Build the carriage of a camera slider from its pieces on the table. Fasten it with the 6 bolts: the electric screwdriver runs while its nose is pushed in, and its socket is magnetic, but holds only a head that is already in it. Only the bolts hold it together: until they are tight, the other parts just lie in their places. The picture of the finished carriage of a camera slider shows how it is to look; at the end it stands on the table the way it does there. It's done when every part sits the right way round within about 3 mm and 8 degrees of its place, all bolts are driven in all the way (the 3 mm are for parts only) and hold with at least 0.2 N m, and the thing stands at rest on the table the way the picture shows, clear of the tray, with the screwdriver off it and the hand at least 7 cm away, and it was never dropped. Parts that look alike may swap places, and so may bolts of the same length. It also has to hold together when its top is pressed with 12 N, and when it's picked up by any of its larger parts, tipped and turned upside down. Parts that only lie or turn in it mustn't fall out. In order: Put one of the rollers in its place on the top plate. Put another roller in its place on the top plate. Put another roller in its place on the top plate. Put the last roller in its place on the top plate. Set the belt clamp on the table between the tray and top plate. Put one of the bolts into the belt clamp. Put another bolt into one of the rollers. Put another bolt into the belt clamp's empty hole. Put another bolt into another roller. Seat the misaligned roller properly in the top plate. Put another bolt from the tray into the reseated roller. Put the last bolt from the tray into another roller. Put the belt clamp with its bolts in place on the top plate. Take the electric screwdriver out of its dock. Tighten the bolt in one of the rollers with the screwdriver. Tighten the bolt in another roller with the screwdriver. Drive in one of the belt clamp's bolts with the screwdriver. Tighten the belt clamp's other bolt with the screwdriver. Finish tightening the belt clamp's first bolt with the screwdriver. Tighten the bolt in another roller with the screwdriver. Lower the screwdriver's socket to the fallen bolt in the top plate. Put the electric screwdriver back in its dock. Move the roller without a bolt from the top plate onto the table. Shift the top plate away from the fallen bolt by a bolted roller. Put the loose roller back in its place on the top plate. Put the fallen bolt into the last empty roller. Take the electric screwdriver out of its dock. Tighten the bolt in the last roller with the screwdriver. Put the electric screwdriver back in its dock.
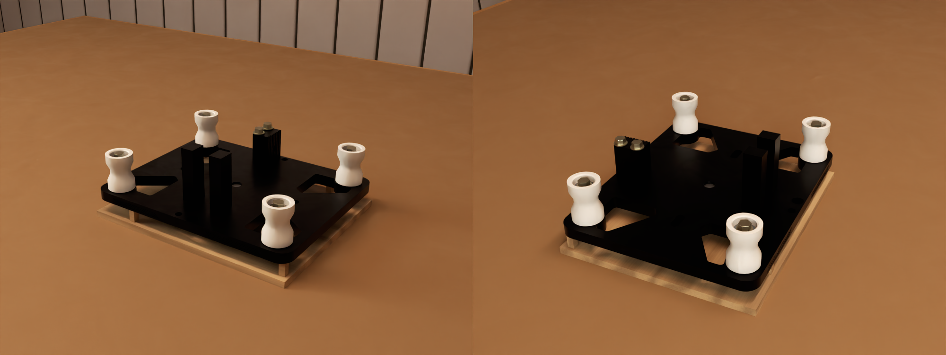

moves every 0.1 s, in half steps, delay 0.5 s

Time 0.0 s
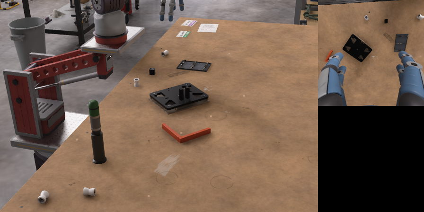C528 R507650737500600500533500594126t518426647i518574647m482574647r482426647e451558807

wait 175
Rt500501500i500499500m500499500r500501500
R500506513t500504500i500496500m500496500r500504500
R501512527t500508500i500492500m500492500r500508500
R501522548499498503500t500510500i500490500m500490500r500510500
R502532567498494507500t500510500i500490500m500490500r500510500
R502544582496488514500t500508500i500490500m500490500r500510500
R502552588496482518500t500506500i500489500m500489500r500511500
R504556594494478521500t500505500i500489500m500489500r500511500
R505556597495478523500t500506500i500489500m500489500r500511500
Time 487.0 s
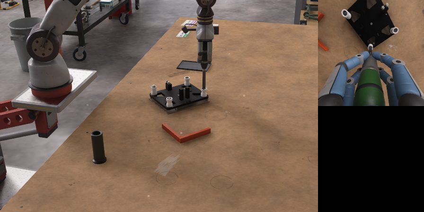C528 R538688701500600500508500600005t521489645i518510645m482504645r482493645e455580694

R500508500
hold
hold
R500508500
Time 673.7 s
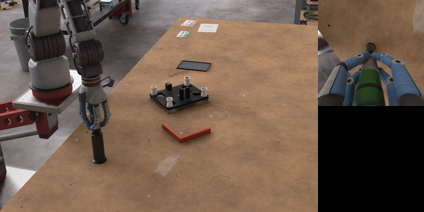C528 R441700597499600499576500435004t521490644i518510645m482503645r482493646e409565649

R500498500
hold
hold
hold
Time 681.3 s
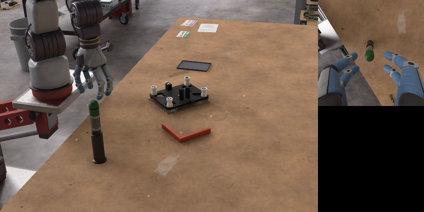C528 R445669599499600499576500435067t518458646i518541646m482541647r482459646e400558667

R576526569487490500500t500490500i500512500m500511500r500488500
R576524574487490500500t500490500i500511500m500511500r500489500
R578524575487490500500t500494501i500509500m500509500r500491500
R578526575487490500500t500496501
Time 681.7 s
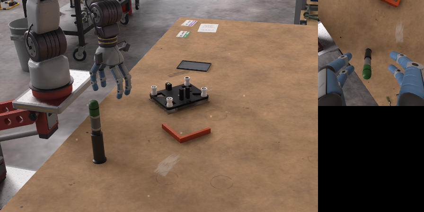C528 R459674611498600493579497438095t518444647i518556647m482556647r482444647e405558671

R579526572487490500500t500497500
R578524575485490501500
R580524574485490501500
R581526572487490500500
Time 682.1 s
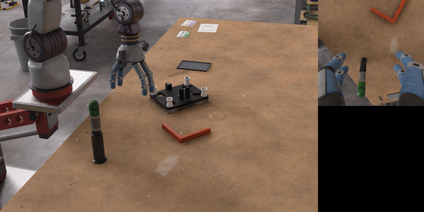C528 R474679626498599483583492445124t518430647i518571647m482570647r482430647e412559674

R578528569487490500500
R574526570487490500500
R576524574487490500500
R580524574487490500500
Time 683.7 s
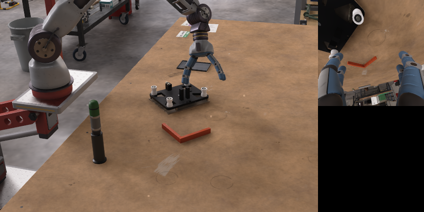C528 R540702686505585447595480476126t518426647i518574647m482574647r482426647e465592706

R498528501
hold
hold
hold
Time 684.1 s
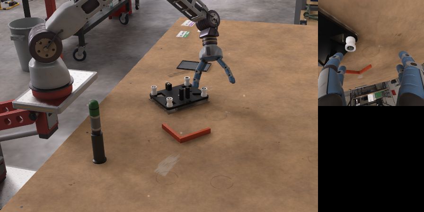C528 R548712694506583445595479478126t518426647i518574647m482574647r482426647e472603710

hold
hold
hold
hold
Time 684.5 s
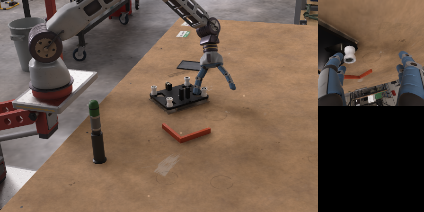C528 R548717694506583445595479479126t518426647i518574647m482574647r482426647e473604711

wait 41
R500502500
R497508499
R496512499
R497512499
R501510502
R503512501
R501512502
R502512499
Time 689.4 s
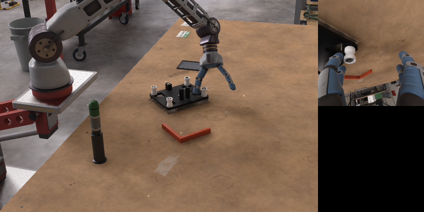C528 R547718694506583445595479479126t518426647i518574647m482574647r482426647e473605711

R499508498
R499508498
R498506501
hold
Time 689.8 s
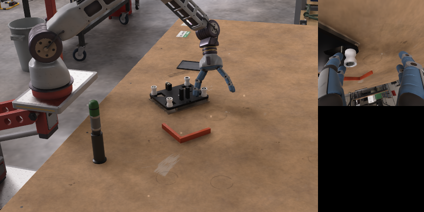C528 R547721694506583445595479479126t518426647i518574647m482574647r482426647e474606711

hold
R500502500
hold
hold
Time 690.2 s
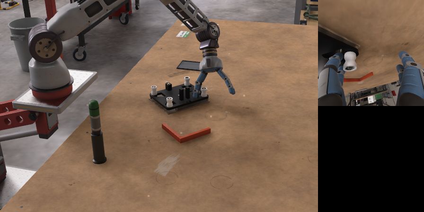C528 R547722694506583445595479479126t518426647i518574647m482574647r482426647e475607711

hold
R500500500
hold
hold
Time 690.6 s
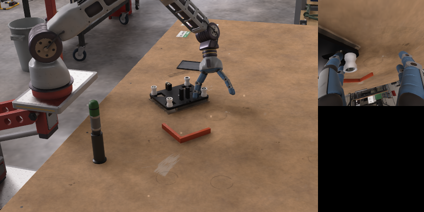C528 R547723694506583445595479479126t518426647i518574647m482574647r482426647e475608711

hold
Rt501500500
hold
hold
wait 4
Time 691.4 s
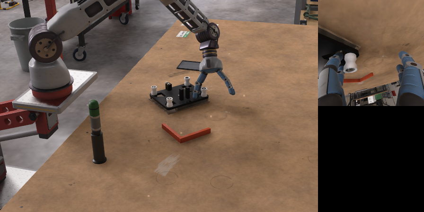C528 R547723694506583445595479479126t519426647i518574647m482574647r482426647e475607711

hold
hold
hold
Rt499500500
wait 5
Rt501500500
hold
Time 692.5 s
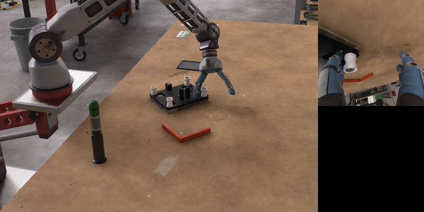C528 R547723694506583445595479479126t519426647i518574647m482574647r482426647e475607711

hold
hold
hold
Rt500501500
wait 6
Rt500499500
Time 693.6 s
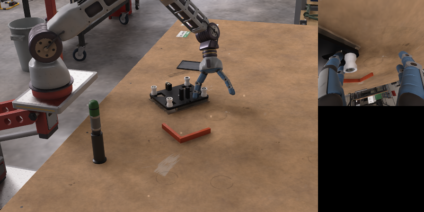C528 R547723694506583445595479479126t519427647i518574647m482574647r482426647e475607711

hold
hold
hold
hold
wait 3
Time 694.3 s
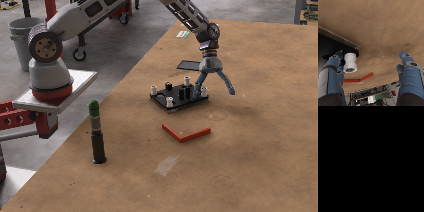C528 R547723694506583445595479479126t519426646i518574647m482574647r482426647e475607711

Rt500501500
hold
hold
hold
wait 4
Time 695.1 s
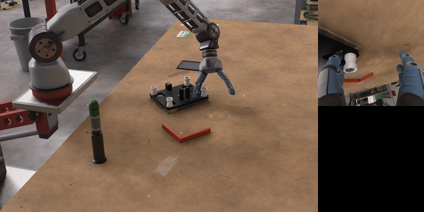C528 R547723694506583445595479479126t519426646i518574647m482574647r482426647e475607711

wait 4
R499502498
R501504497
R502504499
R505502503
R506502504
R506502504
R504502505
R504502507
Rr500502501
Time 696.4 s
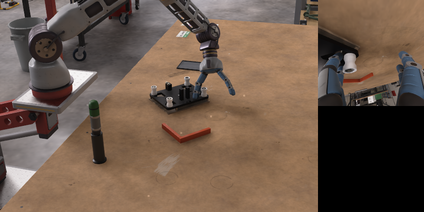C528 R548723694506583445595479479126t518426646i518574647m482574647r482425646e475608711

R503500503
R503500501499500498500
hold
hold
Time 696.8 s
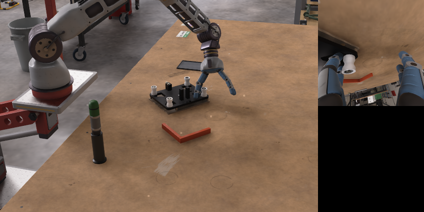C528 R548723695506583445596479479126t519426646i518574647m482574647r482425646e475609711

hold
hold
Rr500502500
hold
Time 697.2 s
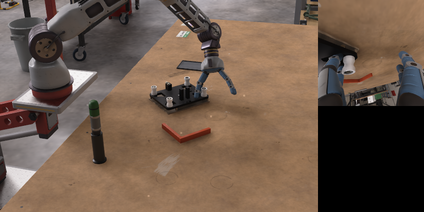C528 R549723695506583444596479479126t519426646i518574647m482574647r482425647e475609712

hold
hold
Rr500502501
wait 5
Rr500501501
hold
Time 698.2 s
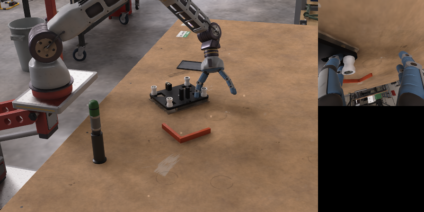C528 R549723695506583444595479479126t519426646i518574647m482574647r482426646e475609712

hold
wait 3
Rr500501500
hold
hold
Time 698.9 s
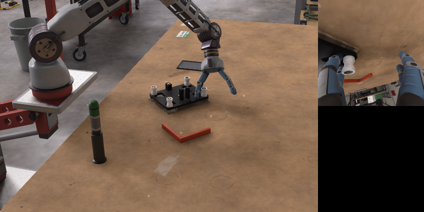C528 R549723695506583444595479479126t519426646i518574647m482574647r482426647e475609712

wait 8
Rr500501500
Rr500501500
Rr500500501
Rr500500501
hold
hold
Rr500500499
hold
hold
hold
